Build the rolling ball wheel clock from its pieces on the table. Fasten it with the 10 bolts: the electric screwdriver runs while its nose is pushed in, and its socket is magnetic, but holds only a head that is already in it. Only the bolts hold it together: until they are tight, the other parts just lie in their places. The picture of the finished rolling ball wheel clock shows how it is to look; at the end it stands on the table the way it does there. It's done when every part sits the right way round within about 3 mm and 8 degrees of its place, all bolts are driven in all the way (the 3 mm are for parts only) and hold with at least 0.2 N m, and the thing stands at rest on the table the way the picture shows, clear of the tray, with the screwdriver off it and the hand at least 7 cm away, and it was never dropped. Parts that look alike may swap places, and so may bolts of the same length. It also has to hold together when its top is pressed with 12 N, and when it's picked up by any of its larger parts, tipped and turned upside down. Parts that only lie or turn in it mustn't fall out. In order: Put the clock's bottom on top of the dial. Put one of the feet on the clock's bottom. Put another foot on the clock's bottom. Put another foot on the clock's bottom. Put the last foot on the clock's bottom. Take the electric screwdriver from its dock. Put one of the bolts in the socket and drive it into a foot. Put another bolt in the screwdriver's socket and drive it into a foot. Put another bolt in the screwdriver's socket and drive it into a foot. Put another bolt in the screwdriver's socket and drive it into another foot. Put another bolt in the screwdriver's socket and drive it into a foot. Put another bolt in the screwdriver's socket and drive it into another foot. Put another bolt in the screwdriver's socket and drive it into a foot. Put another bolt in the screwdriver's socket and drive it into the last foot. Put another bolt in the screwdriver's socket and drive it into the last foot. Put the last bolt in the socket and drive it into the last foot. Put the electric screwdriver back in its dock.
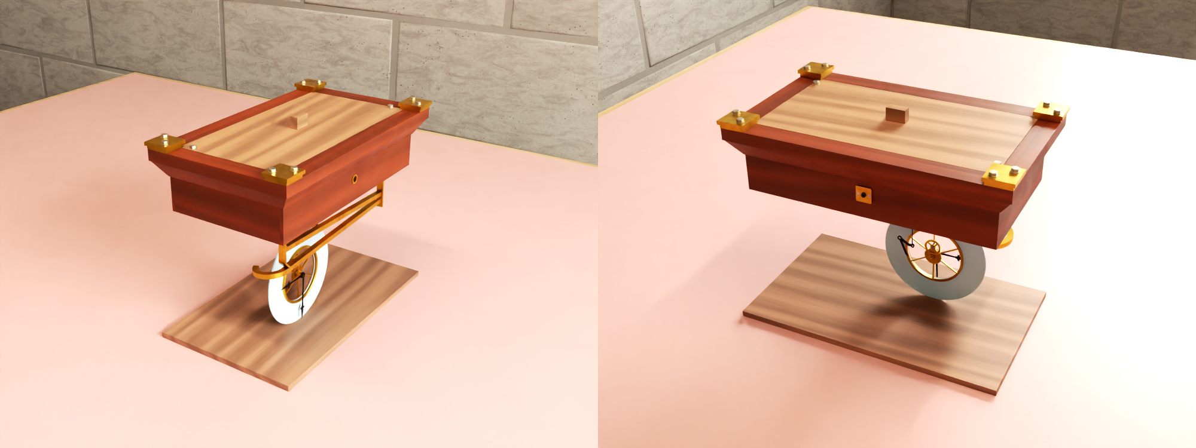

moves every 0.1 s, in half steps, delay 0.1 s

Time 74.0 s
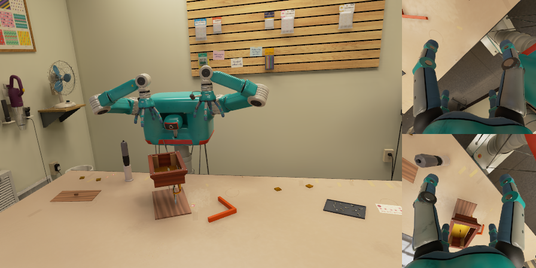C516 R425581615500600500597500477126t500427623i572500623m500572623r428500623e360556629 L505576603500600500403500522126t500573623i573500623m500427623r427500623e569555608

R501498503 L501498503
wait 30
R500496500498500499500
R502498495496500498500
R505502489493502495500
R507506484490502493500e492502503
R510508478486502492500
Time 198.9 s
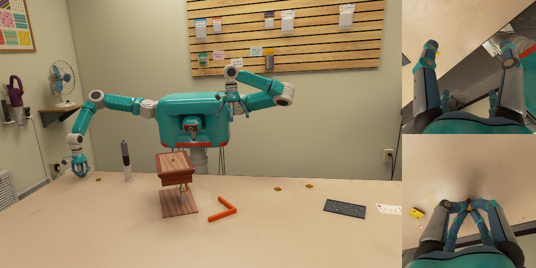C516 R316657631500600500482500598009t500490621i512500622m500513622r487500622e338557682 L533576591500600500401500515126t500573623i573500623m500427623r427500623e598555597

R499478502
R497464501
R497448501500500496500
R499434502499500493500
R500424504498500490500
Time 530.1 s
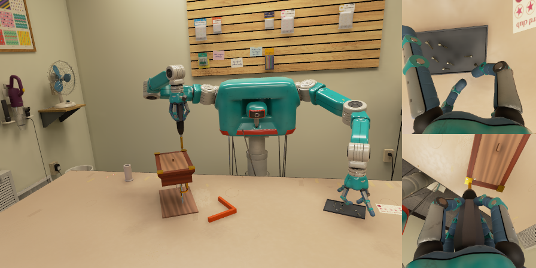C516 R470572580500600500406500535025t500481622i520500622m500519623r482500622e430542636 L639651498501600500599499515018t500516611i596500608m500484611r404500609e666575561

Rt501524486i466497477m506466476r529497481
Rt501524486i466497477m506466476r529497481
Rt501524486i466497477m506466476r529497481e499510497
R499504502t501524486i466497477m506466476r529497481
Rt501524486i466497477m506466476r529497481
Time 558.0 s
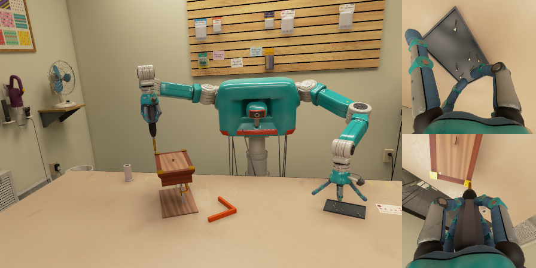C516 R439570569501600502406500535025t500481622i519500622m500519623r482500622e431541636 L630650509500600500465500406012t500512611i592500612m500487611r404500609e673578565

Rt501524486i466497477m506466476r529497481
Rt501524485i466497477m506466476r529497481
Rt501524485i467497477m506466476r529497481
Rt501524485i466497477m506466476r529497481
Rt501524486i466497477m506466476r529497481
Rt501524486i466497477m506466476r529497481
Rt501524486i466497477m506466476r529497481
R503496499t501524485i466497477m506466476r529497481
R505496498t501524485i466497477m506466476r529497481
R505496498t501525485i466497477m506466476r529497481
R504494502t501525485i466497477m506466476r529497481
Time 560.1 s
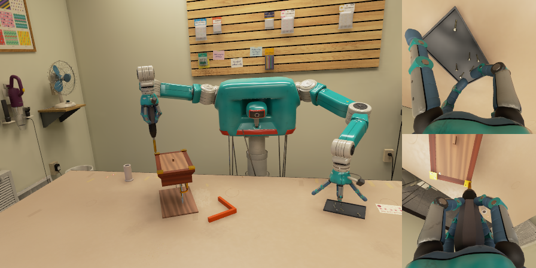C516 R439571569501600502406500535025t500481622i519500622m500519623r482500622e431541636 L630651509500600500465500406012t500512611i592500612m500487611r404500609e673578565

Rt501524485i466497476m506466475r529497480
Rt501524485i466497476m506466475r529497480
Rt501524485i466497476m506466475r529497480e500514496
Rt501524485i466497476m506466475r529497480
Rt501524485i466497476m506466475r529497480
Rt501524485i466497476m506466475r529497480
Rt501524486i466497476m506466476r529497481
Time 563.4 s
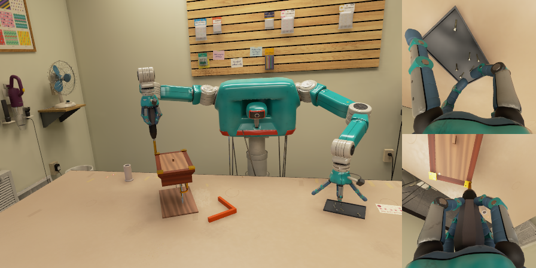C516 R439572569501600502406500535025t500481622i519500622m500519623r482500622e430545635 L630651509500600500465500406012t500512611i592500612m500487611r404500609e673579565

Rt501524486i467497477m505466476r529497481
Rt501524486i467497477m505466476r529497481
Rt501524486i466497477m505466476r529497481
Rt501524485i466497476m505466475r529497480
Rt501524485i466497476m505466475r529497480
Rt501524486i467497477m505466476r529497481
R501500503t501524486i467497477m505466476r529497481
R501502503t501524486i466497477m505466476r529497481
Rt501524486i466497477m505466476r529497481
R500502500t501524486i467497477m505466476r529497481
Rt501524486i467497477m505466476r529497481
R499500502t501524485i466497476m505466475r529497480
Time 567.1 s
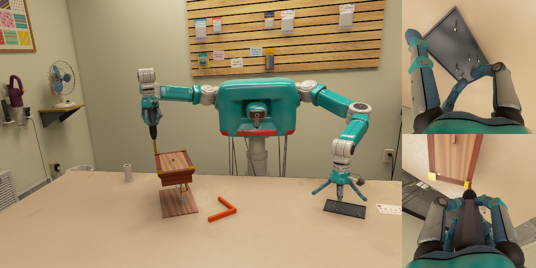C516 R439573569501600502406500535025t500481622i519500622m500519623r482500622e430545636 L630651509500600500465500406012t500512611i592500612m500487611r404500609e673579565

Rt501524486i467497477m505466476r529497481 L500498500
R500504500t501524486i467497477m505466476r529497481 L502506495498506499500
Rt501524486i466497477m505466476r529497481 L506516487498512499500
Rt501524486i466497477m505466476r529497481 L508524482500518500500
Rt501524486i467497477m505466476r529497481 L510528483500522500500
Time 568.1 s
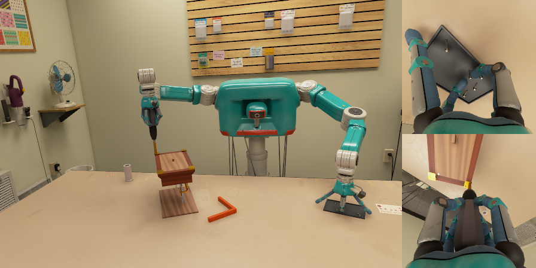C516 R439574569501600502406500535025t500481622i519500622m500519623r482500622e430545636 L632661505500600500449500414012t500512611i592500612m500487611r404500609e667584564

Rt501524486i467497477m505466476r529497481 L499506502
R500502500t501524486i467497477m505466476r529497481
Rt501524486i467497477m505466476r529497481
Rt501524486i467497477m505466476r529497481 Lt500495500m500505500
R500504500t501524486i466497477m505466476r529497481
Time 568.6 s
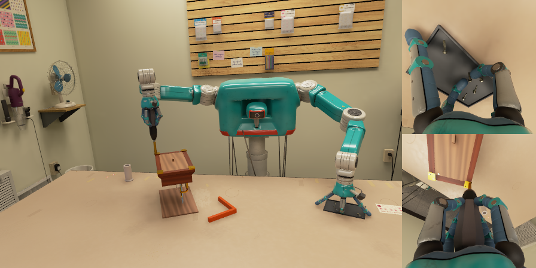C516 R439574569501600502406500535025t500481622i519500622m500519623r482500622e430545636 L632662505500600500449499414011t500512611i592500612m500487611r404500609e666584564

Rt501524486i466497477m505466476r529497481
Rt501524486i467497477m505466476r529497481 Lt500495500m500505500
Rt501524486i467497477m505466476r529497481 Lm500504500
Rt501524486i467497477m505466476r529497481 Lt500496501m500504501
Rt501524486i466497477m505466476r529497481 L500500500t500500499m500501499
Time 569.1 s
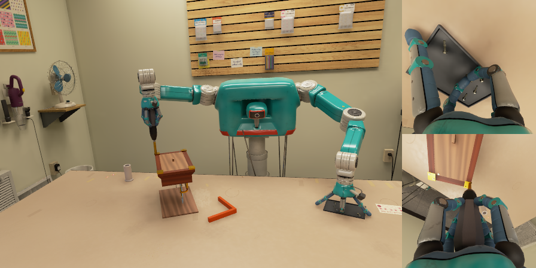C516 R439574569501600502406500535025t500481622i519500622m500519623r482500622e430545636 L632662505500600500449499414000t500505611i592500612m500493611r404500609e666584564

Rt501524486i466497477m505466476r529497481 Lt500498497i502500498m500505496r501500501
Rt501524486i467497477m505466476r529497481 Li501500500m500505495r503500503
R500504500t501524486i467497477m505466476r529497481 Lt500496498i499500501m500505497r504500504
Rt501524486i467497477m505466476r529497481 Lr504500504
Rt501524486i466497477m505466476r529497481 Lt500496498i498500501m500506497r504500503
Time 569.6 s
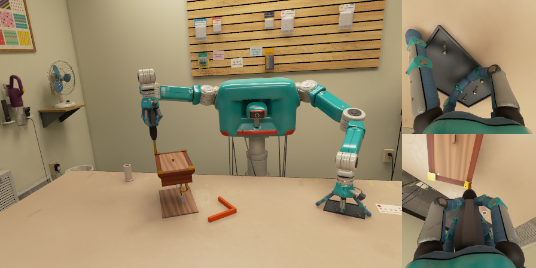C516 R439574569501600502406500535025t500481622i519500622m500519623r482500622e430545636 L632662505500600500449500414000t500505610i592500613m500494610r407500611e666584564

Rt501524486i466497477m505466476r529497481 Li497500502r503500502
Rt501524486i468497478m505466476r529497481 L501498503r503500502
Rt501524486i467497478m505466476r529497481 L499496502i494500504r505500504
Rt501524485i467497477m505466475r529497480 L499490502t500497498m500505497r506500504
R499502502t501524486i467497477m505466476r529497481 L499484502m500504497r505500503
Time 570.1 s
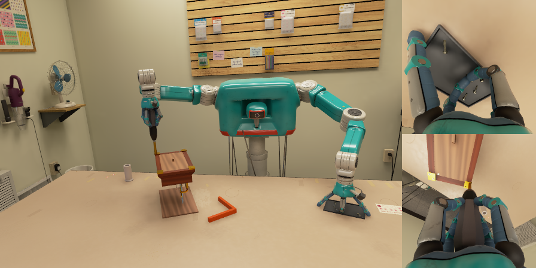C516 R439574569501600502406500535025t500481622i519500622m500519623r482500622e430545636 L632662505500600500449500414000t500505611i588500615m500494611r412500615e667584564

Rt501524485i467497477m505466475r529497480 L500480500t500498499i496500503m500503498r501500500
Rt501524485i467497477m505466475r529497480 L498476499i497500501r500500499
Rt501524486i467497478m505466476r529497481 L498478499i499500500
Rt501524486i467497478m505466476r529497481 L500486500i501500499
R500504500t501524486i467497478m505466476r529497481 Li503500498r499500499
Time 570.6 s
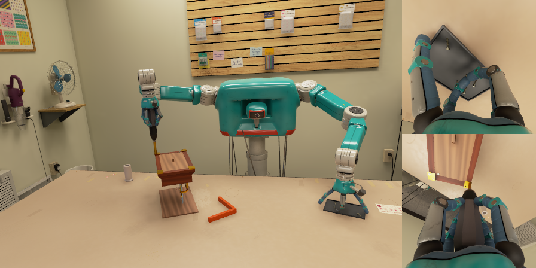C516 R439574569501600502406500535025t500481622i519500622m500519623r482500622e430545636 L632657505500600500449500414000t500505611i583500618m500494611r416500617e668582564

Rt501524485i467497477m505466475r529497480 Lr498500499
Rt501524485i467497477m505466475r529497480 Lt500499499i502500499
Rt501524485i467497477m505466475r529497480 Li502500499r498500499
Rt501524486i467497478m505466476r529497481
Rt501524486i467497478m505466476r529497481 Lr499500500
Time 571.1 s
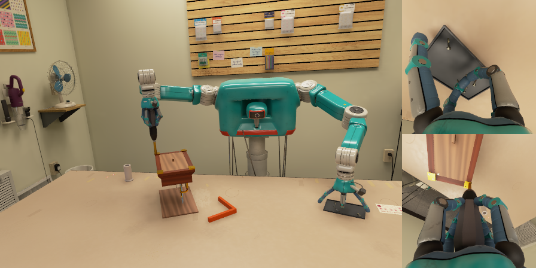C516 R439574569501600502406500535025t500481622i519500622m500519623r482500622e430545636 L632657505500600500449500414000t500505611i587500616m500494611r414500616e668582564

Rt501524486i467497478m505466476r529497481
Rt501524485i467497477m505466475r529497480 Lr499500500
Rt501524485i467497477m505466475r529497480 Li501500499
Rt501524486i467497478m505466476r529497481 Lr500500499
Rt501524486i467497478m505466476r529497481 Lr498500499
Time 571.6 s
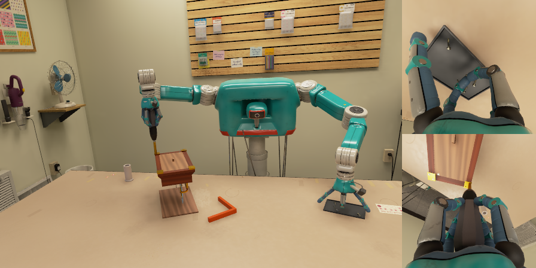C516 R439574569501600502406500535025t500481622i519500622m500519623r482500622e430545636 L632657505500600500449500414000t500505611i587500615m500494611r412500615e668582564

Rt501524486i467497478m505466476r529497481 Lr499500499
Rt501524485i467497477m505466475r529497480
Rt501524486i467497477m505466476r529497481
Rt501524486i467497478m505466476r529497481 Lr501500500
Rt501524486i467497478m505466476r529497481
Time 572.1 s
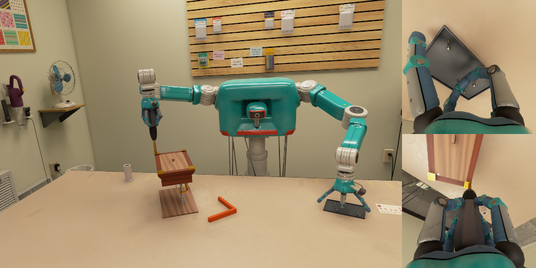C516 R439574569501600502406500535025t500481622i519500622m500519623r482500622e430545636 L632657505500600500449500414000t500505611i588500615m500494611r411500615e668582564

Rt501524486i467497478m505466476r529497481
Rt501524486i467497477m505466476r529497481
Rt501524486i467497477m505466476r529497481
R499502502t501524485i467497477m505466475r529497480
R499498502t501524486i467497478m505466476r529497481 L500490500
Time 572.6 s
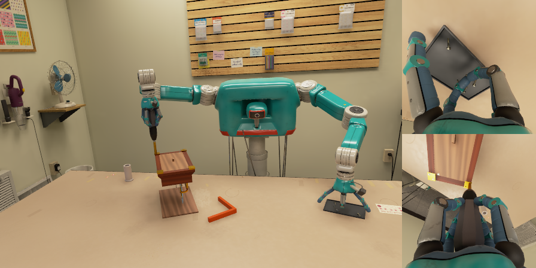C516 R439574569501600502406500535025t500481622i519500622m500519623r482500622e430545636 L632657505500600500449500414000t500505611i588500615m500494611r412500615e668582564

R501490503t501524486i467497478m505466476r529497481e501492503 L497480501
R501480503t501524486i467497478m505466476r529497481e502482501 L490468509501498507500
R502470501t501524486i467497477m505466476r529497481e504476500 L481458518504494515500
R507456499498502499500t501525485i466497476m505466476r529497480e506470496 L471450526507492525500
R518456499499502497500t501525485i466497476m505466476r529497480e508474492 L462450538509490535500
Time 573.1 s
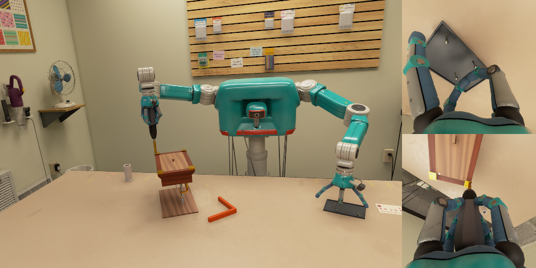C516 R439570569501600502406500535025t500481622i519500622m500519623r482500622e431541636 L628650507492600502452497412000t500505611i588500615m500494611r412500615e673579565

R533466495499504493500t501524485i466497476m505466475r529497480e508474492 L454448541510486542500
R548476491500508491500t501524485i466497476m505466475r529497480e509476491 L449452547513486545500
R565482487499512488500t501524485i466497476m505466475r529497480 L444450547515486546500e534522526
R581488485498514486500t501524485i466497476m505466475r529497480 L442454551517488547500
R591492481497516483500t501524485i466497476m505466475r529497480e509500475 L442454551517488547500
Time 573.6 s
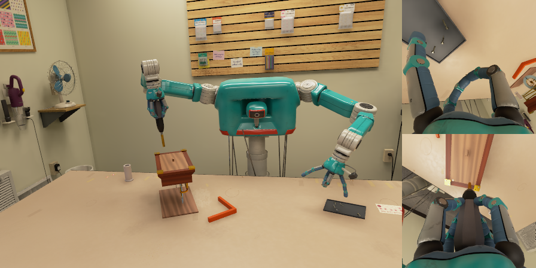C516 R452564566509600501410508542025t500481622i519500622m500519623r482500622e433537631 L613637519453588508466491406000t500505611i588500615m500494611r412500615e684583572

R597492479497516481500t501524485i466497476m505466476r529497480 L438452551518488547500
R601494484499516482500t501524485i466497476m505466476r529497480 L439452549521490546500
R601496484501516483500t501524485i466497476m505466476r529497480 L441454544520490544500
R598496482501514483500t501525485i466497476m505466476r529497480 L448460538517492540500
R596496481499514482500t501525485i466497476m505466476r529497480 L456466535515494535500
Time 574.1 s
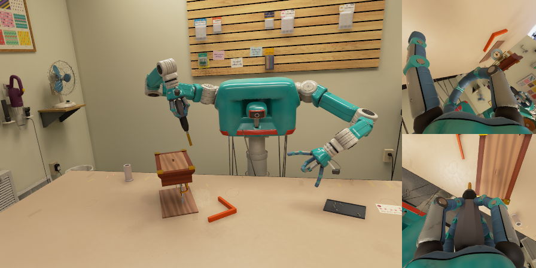C516 R480564561525597498420522555025t500481622i519500622m500519623r482500622e437538622 L595624532419557514480496402000t500505611i588500615m500494611r412500615e686592579

R595492478500516480500t501524485i466497476m505466475r529497480 L468474527511496525500
R597488477502516481500t501524485i466497476m505466475r529497480e525500459 L480482520507498514500
R595490478501514483500t501524485i466497476m505466476r529497480 L491488509
R594492480502514481500t501525485i466497476m505466476r529497480 L498494504501500503500
R595492478504514482500t501525485i466497476m505466476r529497480
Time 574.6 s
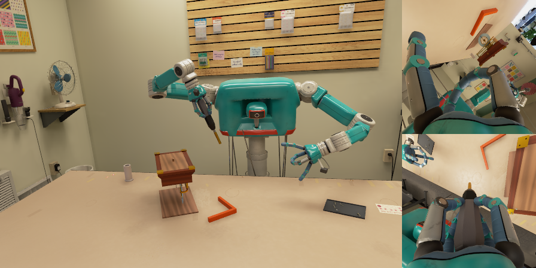C516 R507564555541591495433534566025t500481622i519500622m500519623r482500622e444539610 L589619537411543516483500402000t500505611i588500615m500494611r412500615e686596581

R596490475504514482500t501524485i466497476m505466476r529497480
R596492475504514482500t501524485i466497476m505466475r529497480
R593494478504514482500t501524485i466497476m505466476r529497480
R592496479504512482500t501525485i466497476m505466476r529497480
R589500482504510482500t501525485i466497476m505466476r529497480
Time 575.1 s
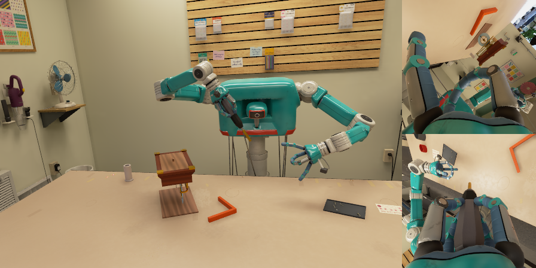C516 R534563548555583492449541576025t500481622i519500622m500519623r482500622e456541598 L589619537411542516483500402000t500505611i588500615m500494611r412500615e686596581

R579512485502508486500t501524485i466497476m505466476r529497480
R566526485502508490500t501524485i466497476m505466476r529497480
R552538490t501525485i466497476m505466476r529497480
R546544494499502497500t501525485i466497476m505466476r529497480
R541540496t501525485i466497476m505466476r529497480
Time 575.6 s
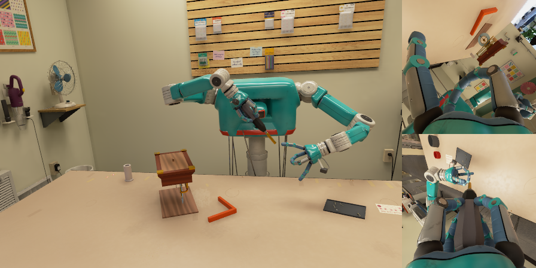C516 R553571543562578491458543580025t500481622i519500622m500519623r482500622e465547590 L589619537411542516483500402000t500505611i588500615m500494611r412500615e686596581

R534534497t501524485i466497476m505466476r529497480
R522522499t501524485i466497476m505466476r529497480
R514514502t501525485i466497476m505466476r529497480
R507504503t501525485i466497476m505466476r529497480
Rt501525485i466497476m505466476r529497480
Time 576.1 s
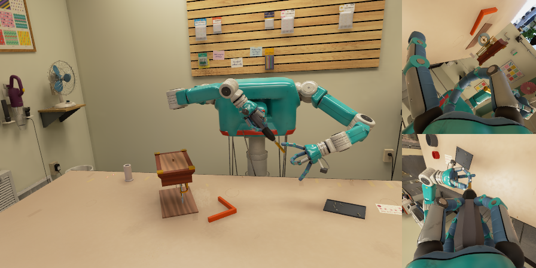C516 R561579542562578490458544580025t500481622i519500622m500519623r482500622e468550588 L589619537411542516482500402000t500505611i588500615m500494611r412500615e686596581

Rt501524485i466497476m505466476r529497480
Rt501524485i466497476m505466476r529497480
Rt501525485i466497476m505466476r529497480
Rt501525485i466497476m505466476r529497480
Rt501525485i466497476m505466476r529497480
Rt501524485i466497476m505466476r529497480
Rt501524485i466497476m505466476r529497480
Rt501525485i466497476m505466476r529497480
Rt501525485i466497476m505466476r529497481
Rt501525485i466497476m505466476r529497480
Rt501524485i466497476m505466476r529497480
Rt501524485i466497476m505466476r529497480
Rt501525485i466497476m505466476r529497480
R502498501t501525485i466497476m505466476r529497481
R509506500t501525485i466497476m505466476r529497480
R513516499t501524485i466497476m505466476r529497480
R518522499t501524485i466497476m505466476r529497480
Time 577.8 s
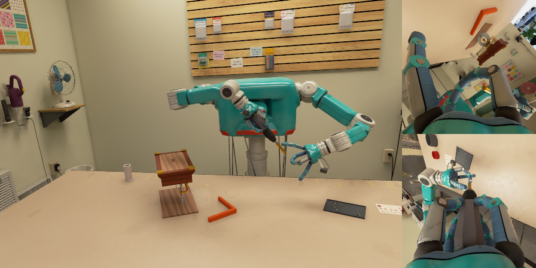C516 R562581542562578490458544580025t500481622i519500622m500519623r482500622e470551587 L589619537411542516482500402000t500505611i588500615m500494611r412500615e686596581

R518522499t501525485i466497476m505466476r529497480
R513516499t501525485i466497476m505466476r529497481
R509510500t501525485i466497476m505466476r529497481
R504502500t501524485i466497476m505466476r529497480
R504500502t501524485i466497476m505466476r529497480 L501496503
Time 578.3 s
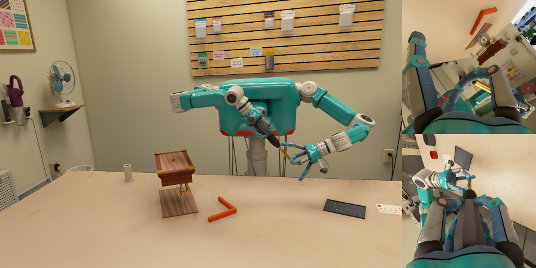C516 R565587541562578490458544580025t500481622i519500622m500519623r482500622e472554586 L589619537411542516482500402000t500505611i588500615m500494611r412500615e686596581

Rt501525485i466497476m505466476r529497480
R501498503t501525485i466497476m505466476r529497481
R500498500t501525485i466497476m505466476r529497481
R500498500t501524485i466497476m505466476r529497480
Rt501525485i466497476m505466476r529497481
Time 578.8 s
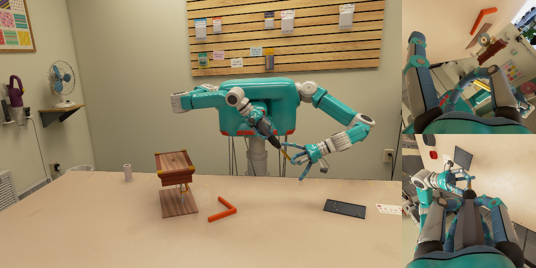C516 R566587541562578490458544580025t500481622i519500622m500519623r482500622e473554586 L589619537411542516483500402000t500505611i588500615m500494611r412500615e686596581

R500498504t501525485i466497476m505466476r529497481
R501498503t501525485i466497476m505466476r529497481
Rt501524485i466497476m505466476r529497480
R502498501t501524485i466497475m505466476r529497480
R501498503t501525485i466497476m505466476r529497481
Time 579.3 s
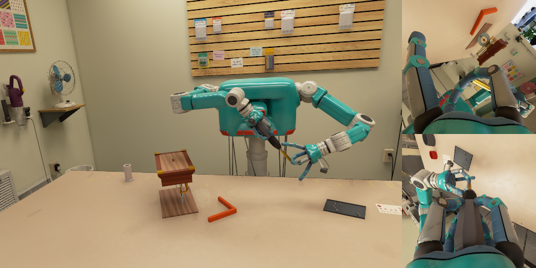C516 R566588541562578490458544580025t500481622i519500622m500519623r482500622e473554586 L589619537411542516483500402000t500505611i588500615m500494611r412500615e686596581

R503498503t501525485i466497476m505466476r529497481
R502498501493492501500t501525485i466497476m505466476r529497480
R501496503474468504500t501524485i466497476m505466476r529497480
R499496502462452507500t501524485i466497476m505466476r529497481
R500496500471462507500t501525485i466497476m505466476r529497481
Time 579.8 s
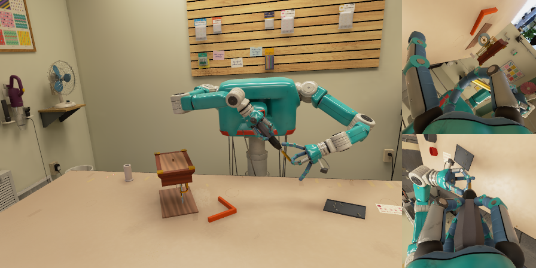C516 R566588541562578491446552566025t500481622i519500622m500519623r482500622e473556586 L589619537411542516483500402000t500505611i588500615m500494611r412500615e686596581

R502498501478472506500t501525485i466497476m505466476r529497481
R501496503469460506500t501525485i466497475m505466476r529497480
R499494502462450507500t501525485i466497476m505466476r529497481
R499494502472462505500t501525485i466497476m505466476r529497481
R503496503479472504500t501525485i466497475m505466476r529497480
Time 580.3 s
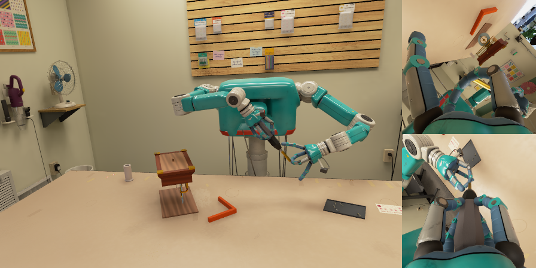C516 R566588540561579492424561523025t500481622i519500622m500519623r482500622e474557585 L589619537411542516482500402000t500505611i588500615m500494611r412500615e686596581

R503494503467460505500t501525485i466497475m505466476r529497480
R501492503460450506500t501525485i466497476m505466476r529497481
R502494501472462505500t501525485i466497476m505466476r529497481
R504498502483476503500t501525485i466497475m505466476r529497480
R504498502484482502500t501525485i466497475m505466476r529497480
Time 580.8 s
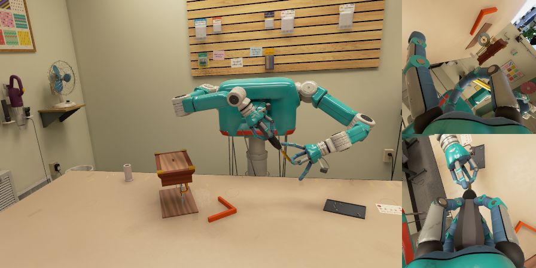C516 R566588540560580492421558480025t500481622i519500622m500519623r482500622e475558585 L589619537411542516483500402000t500505611i588500615m500494611r412500615e686596581

R499496502486484502500t501525485i466497475m505466476r529497480
R497494503493490501500t501524485i466497475m505466476r529497480
R495490502t501524485i466497475m505466476r529497480
R493488501498500499500t501525485i466497476m505466476r529497481
R492484503t501525485i466497476m505466476r529497481
